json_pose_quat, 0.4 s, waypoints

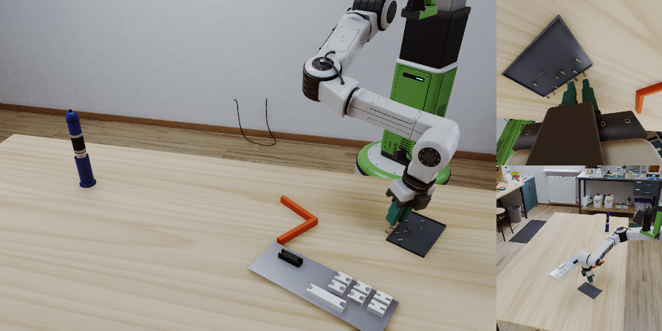R 694 386 46, -1 -23 -97, 95 -30 6, 15. Base. Camera 1517 776 721, -56 -64 -53, -75 66 0
{"arm": {"position": [0.694, 0.386, 0.046], "rotation": [0.090, 0.802, 0.586, -0.074], "gripper": 0.015}, "base": [0.000, 0.000, 0.000]}

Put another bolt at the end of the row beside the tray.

{"arm": {"position": [0.672, 0.406, 0.047], "rotation": [0.049, 0.935, 0.345, -0.063]}}
